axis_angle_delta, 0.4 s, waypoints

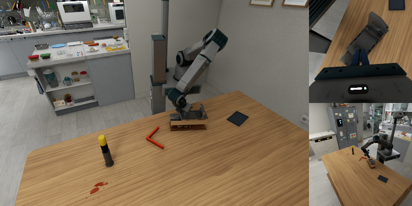R -20 -364 159, 42 41 -81, 67 -75 -3, 6. Base. Camera -304 -1138 811, 9 80 -59, 99 -12 -2

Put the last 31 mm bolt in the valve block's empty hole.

position: 0.0 0.0 -0.3; gripper: 0.0
base: 0.0 0.0 0.0
